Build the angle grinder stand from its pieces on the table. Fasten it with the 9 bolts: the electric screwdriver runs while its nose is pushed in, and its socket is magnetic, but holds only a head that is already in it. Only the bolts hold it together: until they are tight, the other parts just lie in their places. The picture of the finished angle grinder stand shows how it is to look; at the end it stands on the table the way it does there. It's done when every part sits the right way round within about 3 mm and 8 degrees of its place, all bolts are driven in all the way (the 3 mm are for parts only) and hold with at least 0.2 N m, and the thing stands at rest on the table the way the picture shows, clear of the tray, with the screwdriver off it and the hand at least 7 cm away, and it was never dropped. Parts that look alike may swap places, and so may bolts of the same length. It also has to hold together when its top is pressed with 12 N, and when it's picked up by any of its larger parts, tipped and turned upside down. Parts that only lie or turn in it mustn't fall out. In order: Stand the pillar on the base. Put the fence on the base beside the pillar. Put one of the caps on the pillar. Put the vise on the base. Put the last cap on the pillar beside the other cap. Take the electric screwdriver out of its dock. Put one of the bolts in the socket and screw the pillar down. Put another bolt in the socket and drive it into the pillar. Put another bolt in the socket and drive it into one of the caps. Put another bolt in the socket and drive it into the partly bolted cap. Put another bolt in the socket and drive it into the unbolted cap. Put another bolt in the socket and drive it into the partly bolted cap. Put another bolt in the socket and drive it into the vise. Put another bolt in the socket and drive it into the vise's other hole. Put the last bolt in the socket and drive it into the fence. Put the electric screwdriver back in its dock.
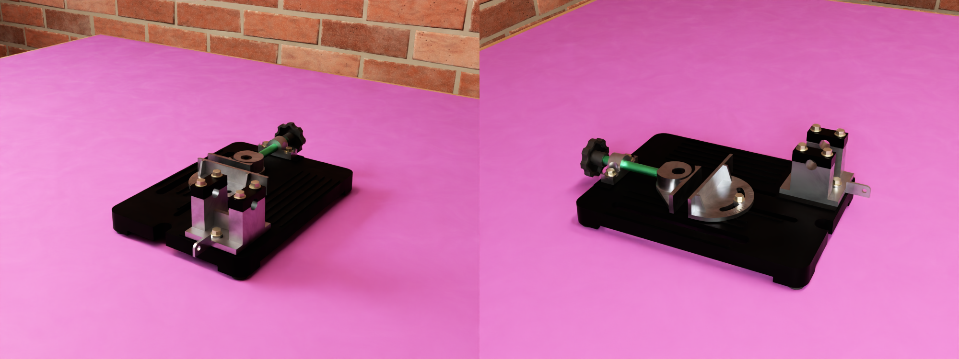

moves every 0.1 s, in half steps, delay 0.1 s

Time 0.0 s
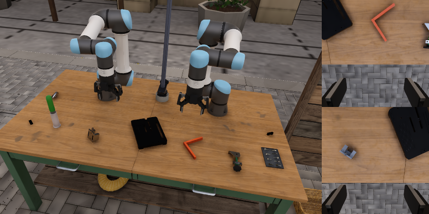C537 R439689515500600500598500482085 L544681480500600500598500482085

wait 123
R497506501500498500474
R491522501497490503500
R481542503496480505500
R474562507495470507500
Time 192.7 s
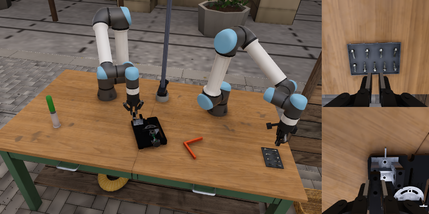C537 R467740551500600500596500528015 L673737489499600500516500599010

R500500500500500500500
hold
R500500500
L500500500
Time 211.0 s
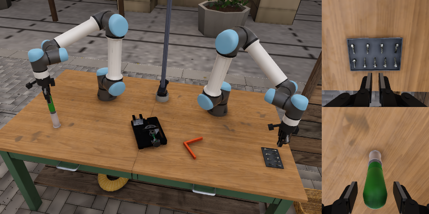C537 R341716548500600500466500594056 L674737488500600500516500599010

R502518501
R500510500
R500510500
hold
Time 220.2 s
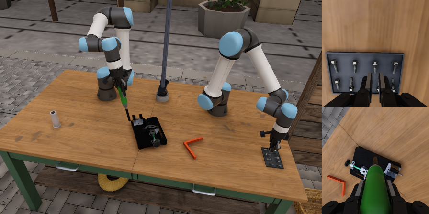C537 R460692533521596484441525577033 L670754494499600500513500599010

R607510485492490493500
R609510486494490493500
R611508486492492493500
R609506486492492493500
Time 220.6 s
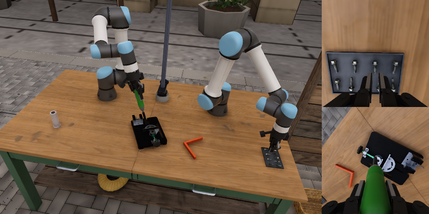C537 R484694529525595481437531572033 L670754494499600500513500599010

R609506486491492494500
R609508486491492494500
R609508486492492493500
R608510483492492493500
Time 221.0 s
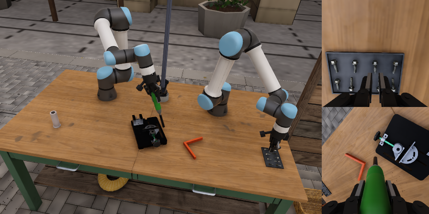C537 R504696527529593478435536567033 L670754494499600500513500599010

R610510484492492493500
R609508486492492493500
R611508486491492494500
R611510486491492494500
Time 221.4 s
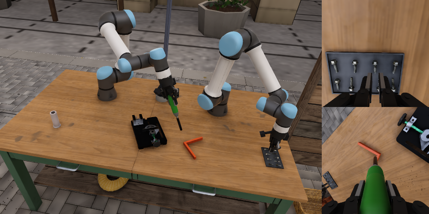C537 R531698523534591476432542560033 L670754494499600500513500599010

R609508486491494494500
R607506487491494494500
R602506487491492494500
R591506487491494494500
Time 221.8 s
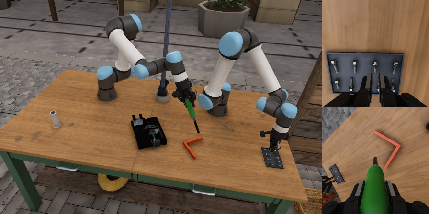C537 R551700520537589473430545556033 L670754494499600500513500599010

R569504489494496493500
R549502492495496496500
R524500494497498497500
L498500499
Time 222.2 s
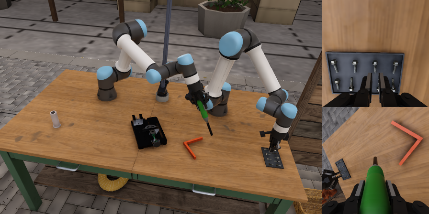C537 R568701518540587471429549550033 L670755494499600500513500599010

hold
hold
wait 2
R500498500
hold
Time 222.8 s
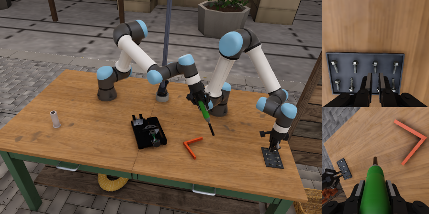C537 R568701518541587471430550551033 L669755494499600500513500599010

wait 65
L502502501
L502508501
L500514500
L498522499
L500526500
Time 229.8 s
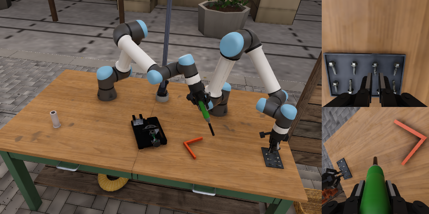C537 R568701518541587471430550551033 L670757494499600500513500599010

L500524500
L497518501
L497510501
L499506502
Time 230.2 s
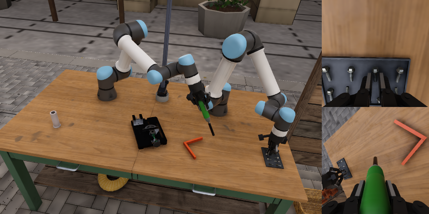C537 R568701518541587471430550551033 L669761494499600500513500599010

L500506500
hold
L500502500
L500500500498498499490
